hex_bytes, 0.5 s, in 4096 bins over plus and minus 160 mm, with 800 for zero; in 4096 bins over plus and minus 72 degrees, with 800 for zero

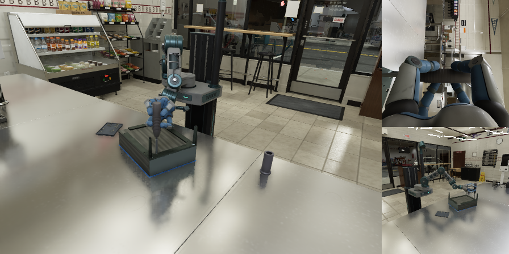R -109 363 861, -9 1 -100, -69 -72 6, 43, tips 0 -31 155, 30 0 155, 0 30 155, -30 0 155. Base. Camera 1358, 2 41 91, 100 -5 0

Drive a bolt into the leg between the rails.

7F87F5800800800800D38800800800800800800800800800800800800800800800
